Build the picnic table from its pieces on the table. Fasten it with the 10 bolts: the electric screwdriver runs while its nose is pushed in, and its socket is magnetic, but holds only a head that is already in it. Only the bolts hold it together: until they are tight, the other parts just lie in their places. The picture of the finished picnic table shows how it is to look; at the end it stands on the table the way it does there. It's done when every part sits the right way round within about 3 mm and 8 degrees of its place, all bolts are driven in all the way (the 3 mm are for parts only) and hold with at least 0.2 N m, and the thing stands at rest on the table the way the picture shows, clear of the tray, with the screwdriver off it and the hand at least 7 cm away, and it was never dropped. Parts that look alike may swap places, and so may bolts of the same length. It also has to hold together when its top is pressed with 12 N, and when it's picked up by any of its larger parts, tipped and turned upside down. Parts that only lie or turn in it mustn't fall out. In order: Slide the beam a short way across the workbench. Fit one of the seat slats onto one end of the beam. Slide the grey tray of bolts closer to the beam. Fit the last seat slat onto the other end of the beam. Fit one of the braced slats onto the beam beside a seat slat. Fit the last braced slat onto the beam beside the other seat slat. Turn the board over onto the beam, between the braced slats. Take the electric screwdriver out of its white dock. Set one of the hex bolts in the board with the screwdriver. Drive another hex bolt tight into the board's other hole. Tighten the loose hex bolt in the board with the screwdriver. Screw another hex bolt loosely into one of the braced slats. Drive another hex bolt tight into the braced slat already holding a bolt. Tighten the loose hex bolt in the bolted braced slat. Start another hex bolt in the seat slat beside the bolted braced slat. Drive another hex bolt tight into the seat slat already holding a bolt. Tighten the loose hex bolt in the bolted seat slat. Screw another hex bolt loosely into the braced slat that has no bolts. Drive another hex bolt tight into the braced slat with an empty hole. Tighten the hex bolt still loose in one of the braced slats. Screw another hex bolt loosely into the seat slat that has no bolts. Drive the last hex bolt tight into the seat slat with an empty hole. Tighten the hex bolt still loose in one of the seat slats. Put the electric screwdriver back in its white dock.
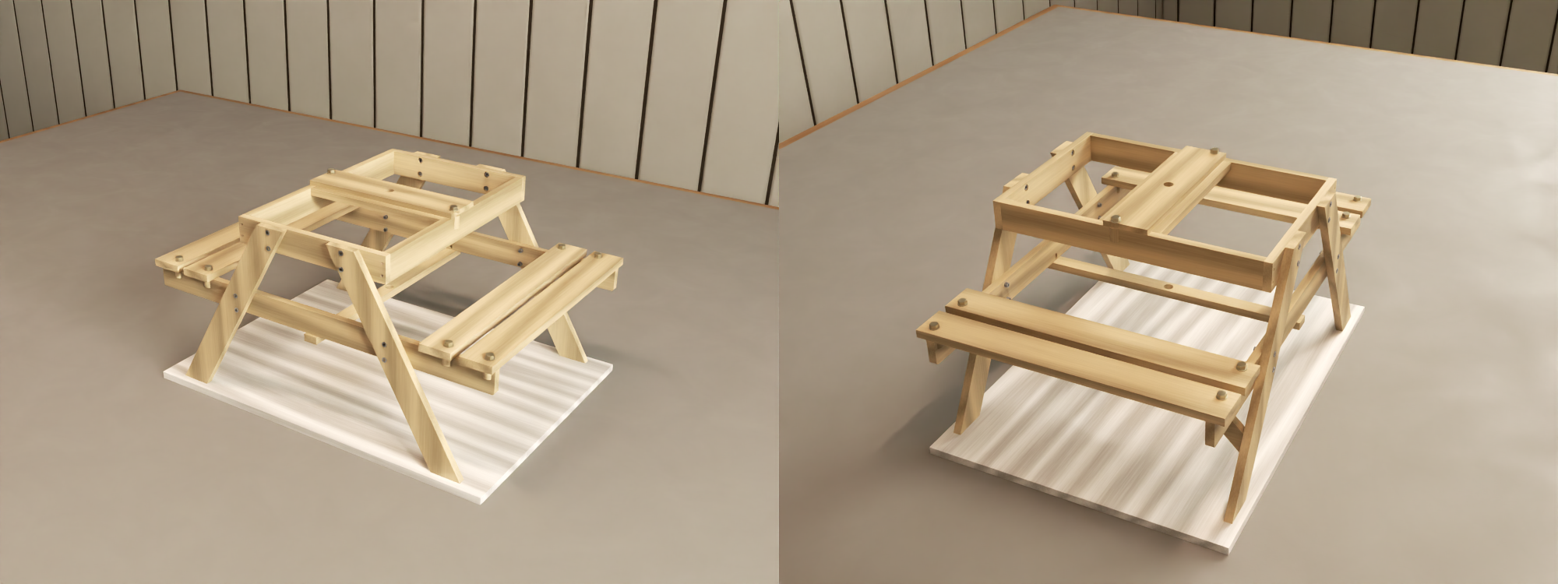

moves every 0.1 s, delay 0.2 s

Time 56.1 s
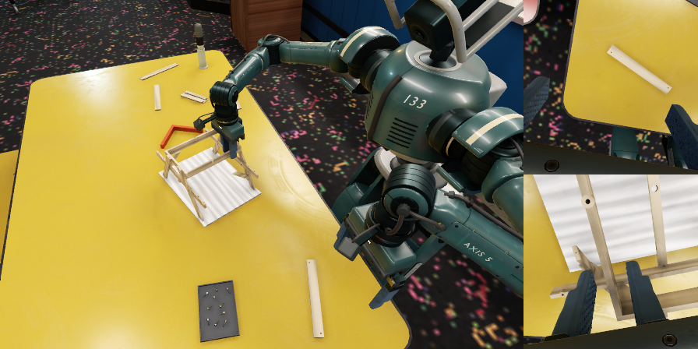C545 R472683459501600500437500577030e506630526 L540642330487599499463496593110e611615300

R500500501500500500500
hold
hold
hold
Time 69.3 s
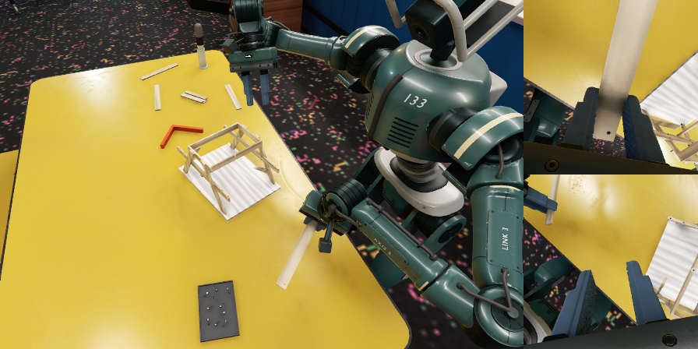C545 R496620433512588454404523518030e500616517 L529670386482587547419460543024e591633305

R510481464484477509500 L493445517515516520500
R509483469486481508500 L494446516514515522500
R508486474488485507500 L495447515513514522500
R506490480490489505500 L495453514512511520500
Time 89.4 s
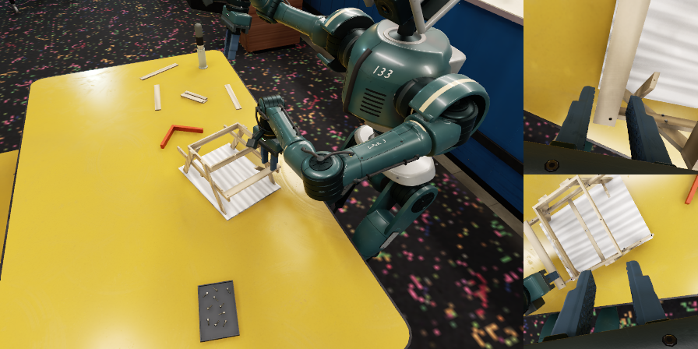C545 R473620500478595480462510592030e506611569 L504687451500600500438500579031e530630380

R500495499e500498500 L493486450500523500540
L494489449500525499540
R500499500 L494490449500525499540
L494492449500525500540
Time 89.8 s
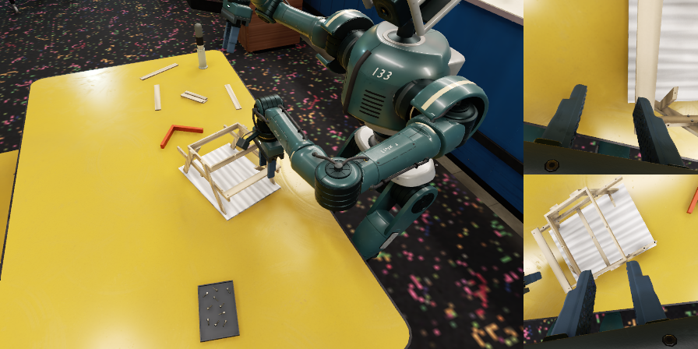C545 R473615499474594477461511591030e505610568 L502678433500600500463500593049e534623367

R499500500499500500500 L493491449499525500540
L495491450499525500538
L495491450499525500500
L494491448500525500500
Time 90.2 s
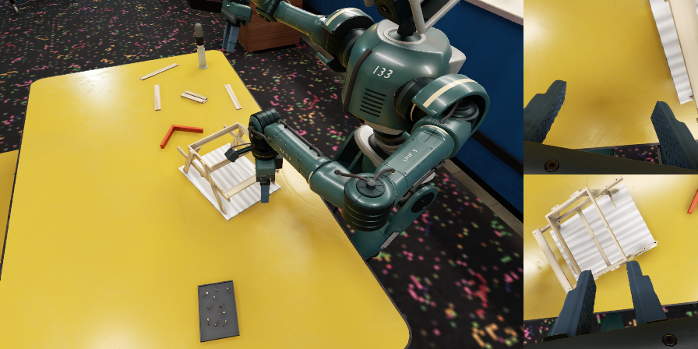C545 R473615500474594477461512591030e506610569 L500674410500600499500501600085e545619353

L494491448500525499500
L494491450499526499500
L493491450499526500500
L492491449500525500500
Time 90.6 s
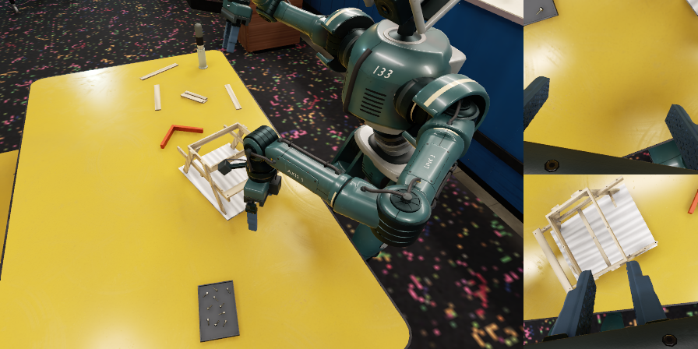C545 R473615500474594477461512591030e506610569 L498670387500600499537500593110e556617343

L493491449500525500500
L494491450499525500500
L494490450499525500500e510492495
Re499500499 L493491450499525500500
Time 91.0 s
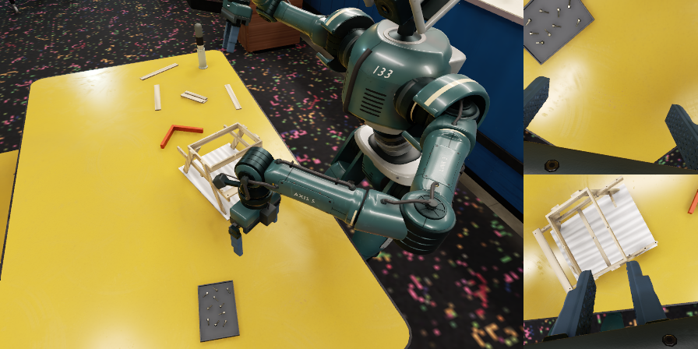C545 R473615500474594477461512591030e506610569 L494666362500600499572500570110e565615338

L493492449500525501500
R500501500 L494492450500525500500
L495491456499522500500
L496494466499517500500
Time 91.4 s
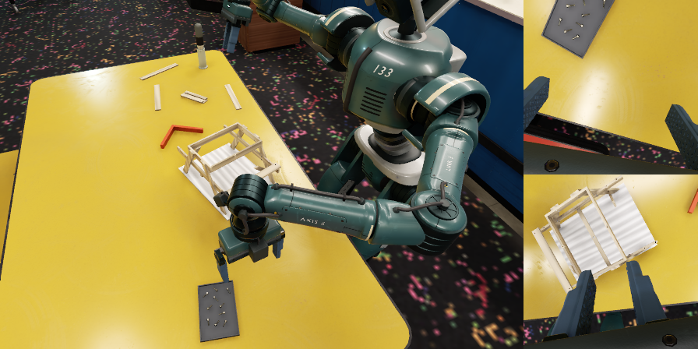C545 R473615500474594477461512591030e506610569 L492662340500600499592500539110e566613337

L496496475499513501500
L497498482499509500500
L499499490500505500500
hold
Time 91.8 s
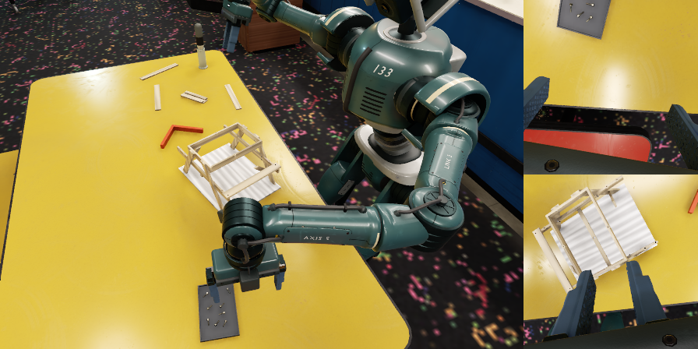C545 R473615500474594477461512591030e506610569 L491660329500600499598501520110e565613337

L500500499
L500500500499500500500
hold
hold
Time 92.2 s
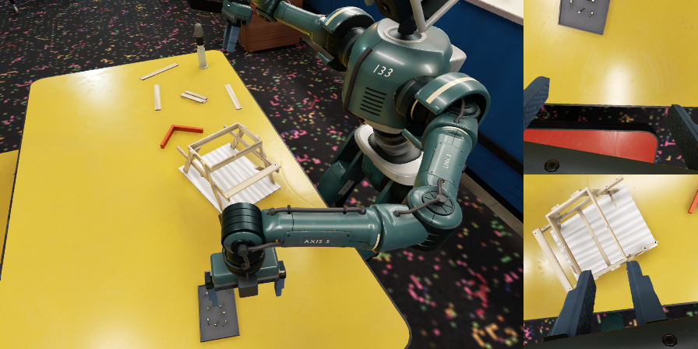C545 R473615500474594477461512591030e506610569 L490660327500600499599500517110e564612338

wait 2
R500502500 L500502500
R500507500e499507499 L500507500e500507500
R500514500e499515499 L500514500e500515500
R500520500e499521499 L499520500e500521500
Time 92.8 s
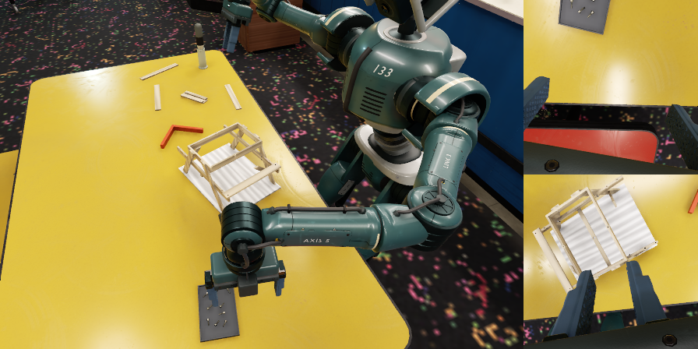C545 R473616500474594477461512591030e506610569 L490660327500600498599501517110e564612338

R500525500e499525499 L500525500e500525500
R500529500e499529499 L500529500e500529500
R500531500e499531499 L500532500e500532500
R500533500e500533499 L500533500e500534500
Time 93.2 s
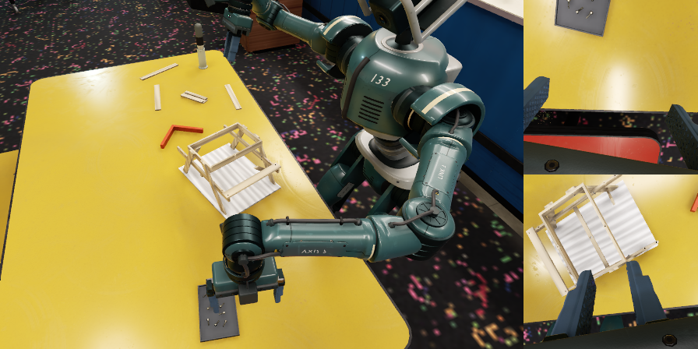C545 R473626500474594477461512591030e506622569 L490670327500600498599500517110e564624338

R500534500e500534499 L500534500e500534500
R500533500e500533499 L500533500e500533500
R500531500e499530499 L500531500e500531499
R500527500e499527499 L500527500e500528499
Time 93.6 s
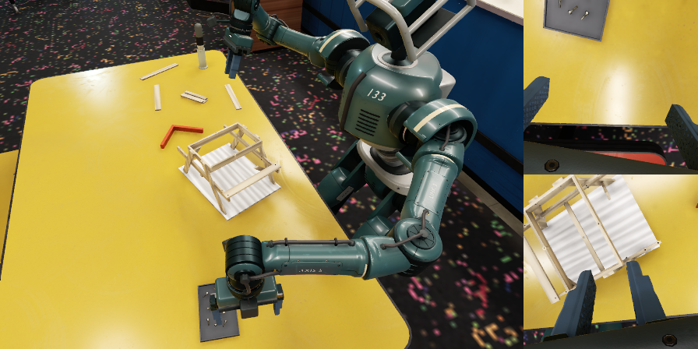C545 R473638500474594477461512591030e506633569 L490683327500600498599500517110e564635338

R500522500e499522500 L500522500e500523499
R500516500e499516500 L500516500
R500510500 L500510500
hold
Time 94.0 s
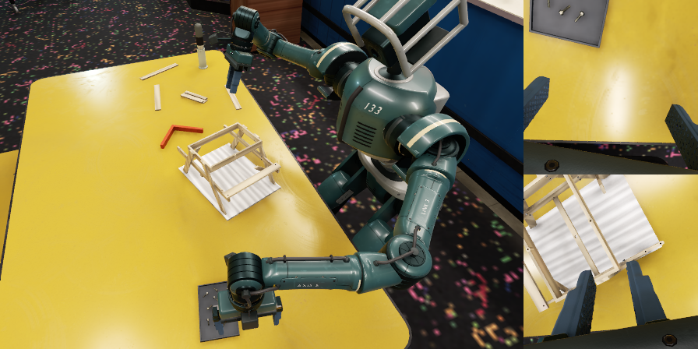C545 R473650500474594477461512591030e506645569 L490695327500600498599500517110e564647338

hold
hold
hold
R500501500
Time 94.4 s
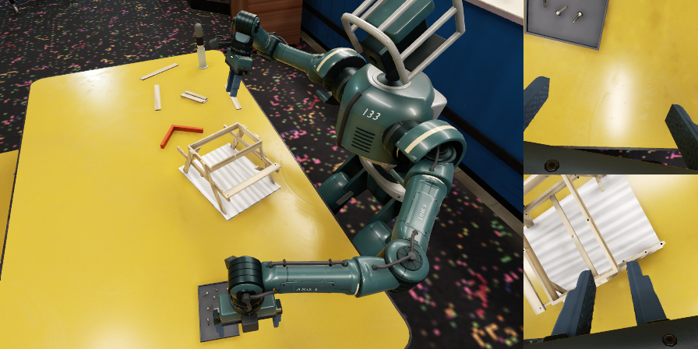C545 R473653500474594477461512591030e506647569 L490697327500600498599501517110e564650338

hold
B501499500
B506494500
B513486500
B521478500
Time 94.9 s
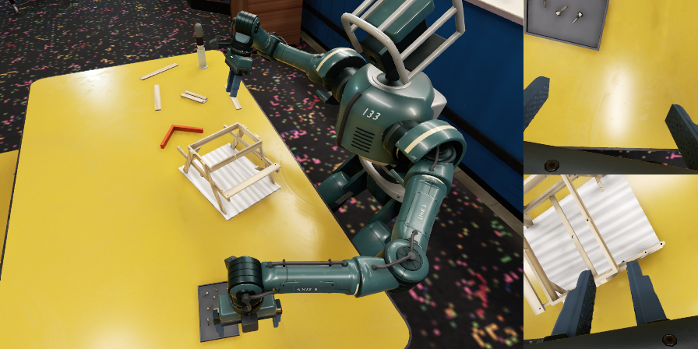C545 R472653500474594477461512591030e505647569 L490697328500600498599501517110e563650339

B526474500
B526474500
B522478500
B514485500
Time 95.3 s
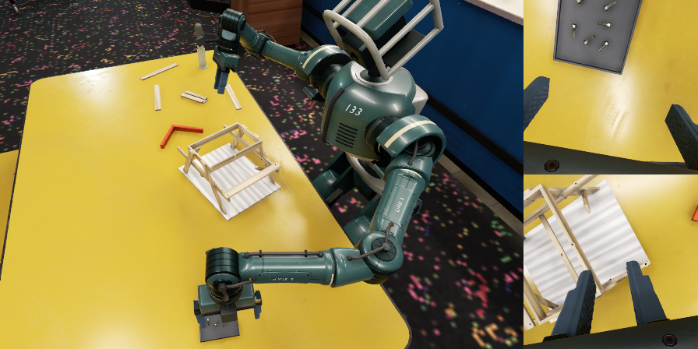C545 R460653505474594477461512591030e496647574 L478697333500600498599500517110e554650343

hold
hold
hold
hold
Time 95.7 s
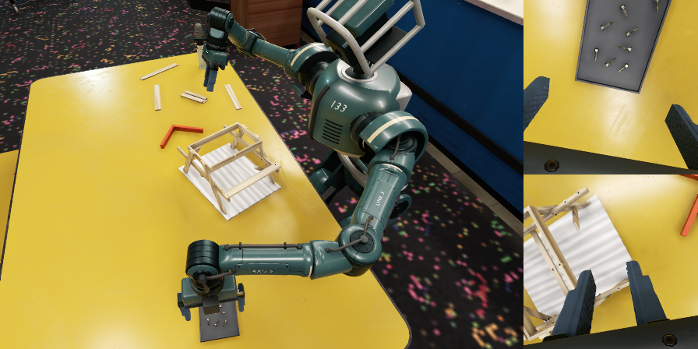C545 R453653509475594477461512591030e487647578 L471697336500600498599500517110e545650347

hold
hold
hold
hold
hold
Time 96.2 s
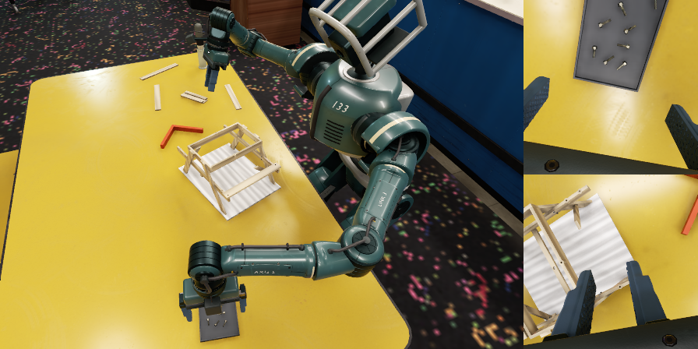C545 R454653508474594477461512591030e487647578 L471697336500600498599500517110e545650347

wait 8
L499503503
L498511510
L496521518
L495529525
L495532525
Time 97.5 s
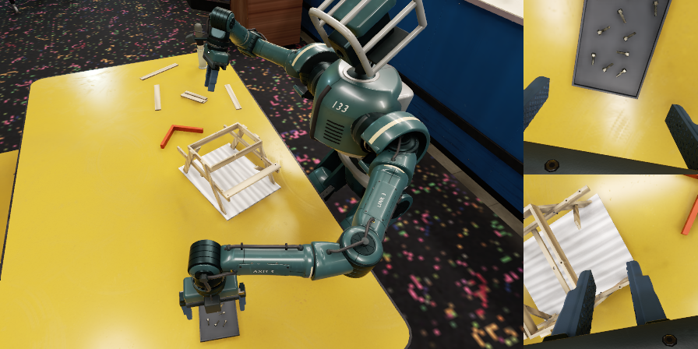C545 R454653508474594477461512591030e487647578 L471701339500600498598500517110e545651347

L497531517
L499526508
L500520503
L499514501
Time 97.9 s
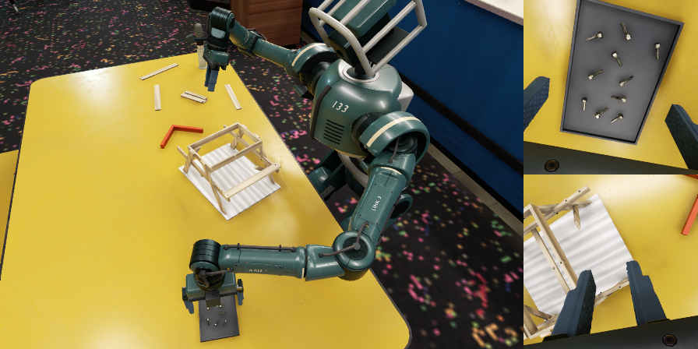C545 R454653508474594477461512591030e487647578 L469715347500600498599500517110e544659349

L500510501
L500506501
L501503500
hold
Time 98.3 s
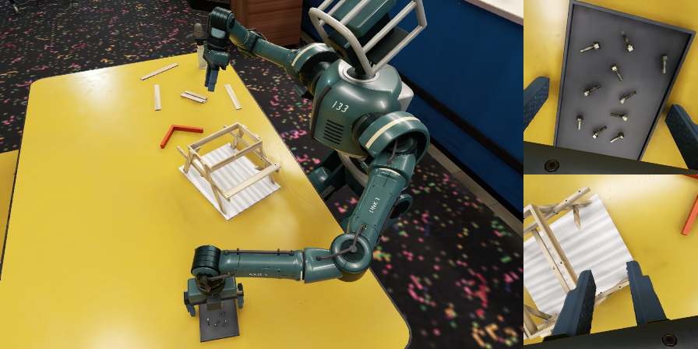C545 R454653508474594477461512591030e487647578 L469719348500600498599500517110e544661350

hold
L500500500500500500460
L500500500500500500460
L500500500500500500460
L500500500500500500460
